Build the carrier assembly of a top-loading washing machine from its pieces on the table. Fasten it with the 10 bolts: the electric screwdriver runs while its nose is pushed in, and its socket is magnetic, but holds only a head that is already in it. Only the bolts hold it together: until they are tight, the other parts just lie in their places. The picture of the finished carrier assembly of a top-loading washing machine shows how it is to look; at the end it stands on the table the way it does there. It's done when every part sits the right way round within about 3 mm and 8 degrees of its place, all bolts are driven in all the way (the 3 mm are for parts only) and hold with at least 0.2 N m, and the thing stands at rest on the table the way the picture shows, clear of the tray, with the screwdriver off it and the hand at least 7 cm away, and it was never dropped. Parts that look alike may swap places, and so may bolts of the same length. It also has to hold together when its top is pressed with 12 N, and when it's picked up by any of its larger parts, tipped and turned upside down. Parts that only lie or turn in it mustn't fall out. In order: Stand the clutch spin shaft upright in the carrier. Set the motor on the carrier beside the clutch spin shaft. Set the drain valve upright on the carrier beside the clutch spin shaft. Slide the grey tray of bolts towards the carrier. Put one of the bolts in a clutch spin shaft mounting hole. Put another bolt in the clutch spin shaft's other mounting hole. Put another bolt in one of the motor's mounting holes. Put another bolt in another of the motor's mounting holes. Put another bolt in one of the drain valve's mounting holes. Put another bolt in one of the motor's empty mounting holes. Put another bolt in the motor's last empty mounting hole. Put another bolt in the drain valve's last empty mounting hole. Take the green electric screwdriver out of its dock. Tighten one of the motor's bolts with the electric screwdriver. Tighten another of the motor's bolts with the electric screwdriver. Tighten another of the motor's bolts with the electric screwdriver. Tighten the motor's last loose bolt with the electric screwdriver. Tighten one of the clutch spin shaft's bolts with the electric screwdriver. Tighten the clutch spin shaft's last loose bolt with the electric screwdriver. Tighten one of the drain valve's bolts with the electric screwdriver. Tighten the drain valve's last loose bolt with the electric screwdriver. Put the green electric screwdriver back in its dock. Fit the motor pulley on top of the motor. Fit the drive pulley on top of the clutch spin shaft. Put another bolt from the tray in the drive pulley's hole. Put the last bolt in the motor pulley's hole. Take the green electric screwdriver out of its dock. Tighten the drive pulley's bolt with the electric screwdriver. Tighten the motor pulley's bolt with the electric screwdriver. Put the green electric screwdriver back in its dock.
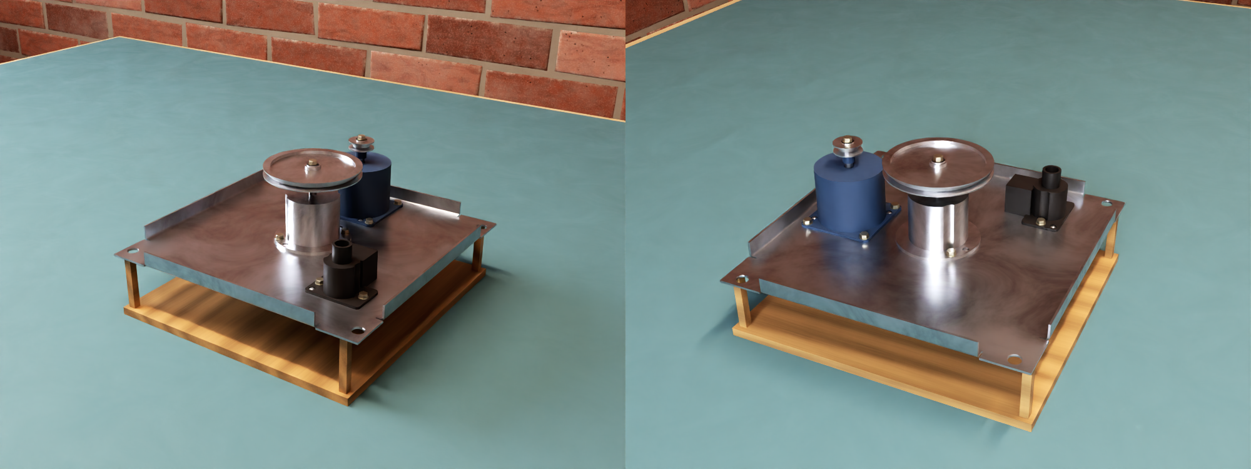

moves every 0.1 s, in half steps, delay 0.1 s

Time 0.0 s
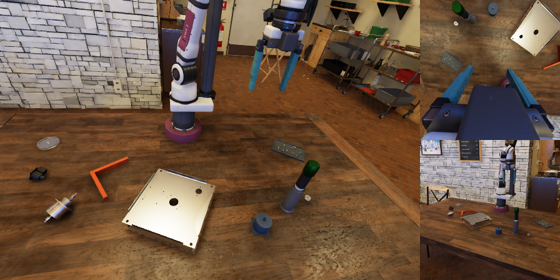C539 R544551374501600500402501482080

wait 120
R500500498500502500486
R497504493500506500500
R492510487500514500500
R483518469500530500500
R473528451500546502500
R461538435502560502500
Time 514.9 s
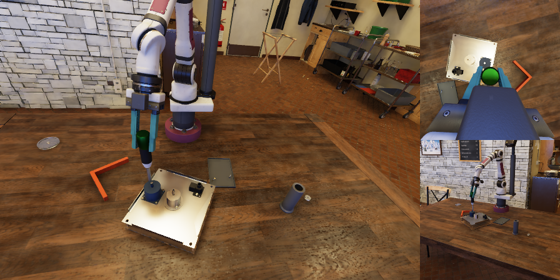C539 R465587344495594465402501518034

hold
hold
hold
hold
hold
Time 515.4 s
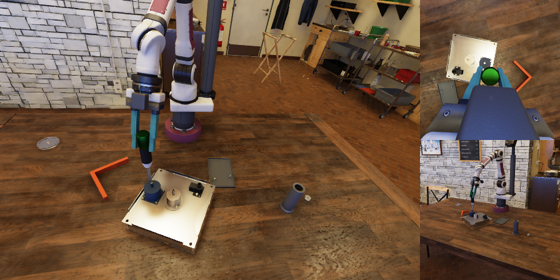C539 R465587344495594465402501518034

hold
hold
hold
hold
hold
hold
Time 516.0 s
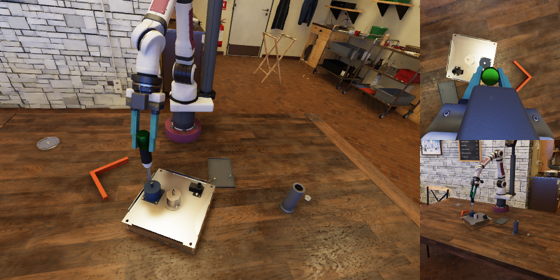C539 R465587344495594465402501518034

R498510502
hold
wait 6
R498506502
R498502502
R501502504
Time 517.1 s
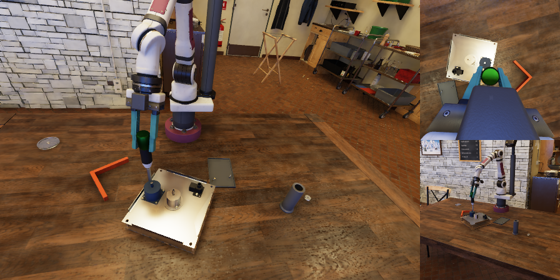C539 R465587344495594465402501518034

R503504507
R501506506
R497506504
R495506503
R493506503
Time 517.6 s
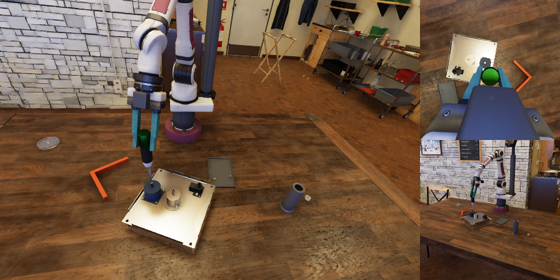C539 R466587345494593464402501517034

R493506503
R492506501
R496506497
R497504495
R499504496
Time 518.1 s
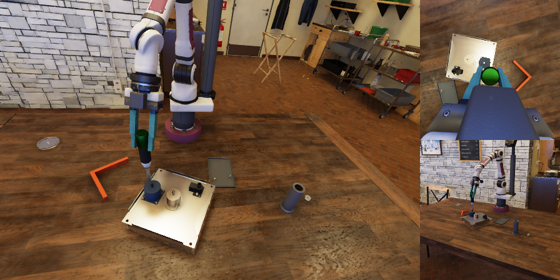C539 R465587344495594465402501518034

R501504496
R501504496
R503504496
R504504499
R504504499
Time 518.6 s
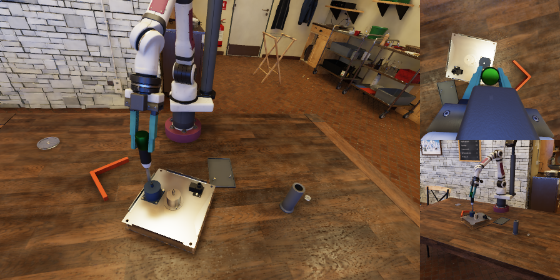C539 R465587344494594467402500518034

R504504501
R506504503
R505502505
hold
R503504505
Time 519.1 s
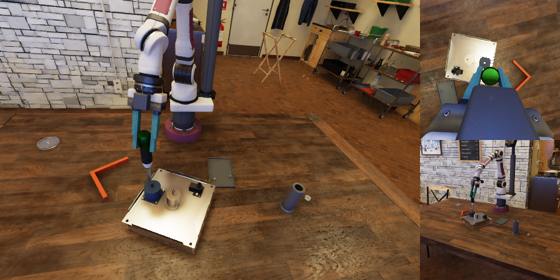C539 R466587344493594465402499517034

R501506506
R499506506
R497504506
R495504503
R495506503
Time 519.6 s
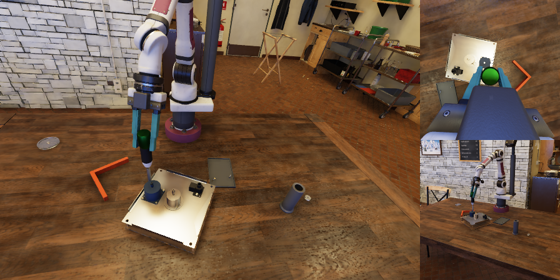C539 R465587345493593464402500517034

R498508500
R502508498
R502508498
hold
R500508500
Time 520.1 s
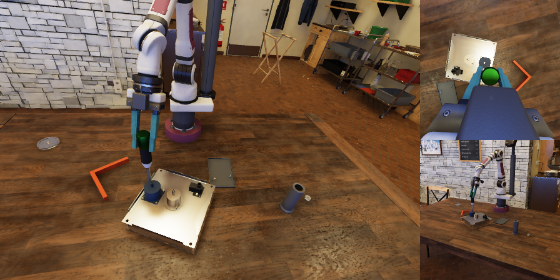C539 R465587344494594465402500517034

hold
hold
hold
R500508502
hold
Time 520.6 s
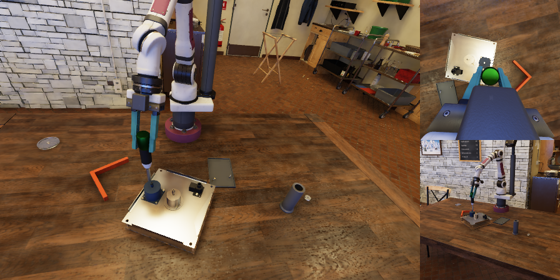C539 R465588344494594465402500517034

hold
hold
hold
hold
hold
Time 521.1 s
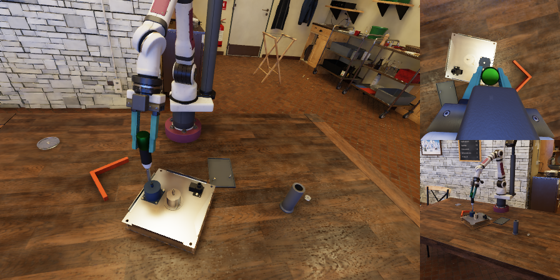C539 R465588344494594465402500518034

hold
hold
hold
hold
hold
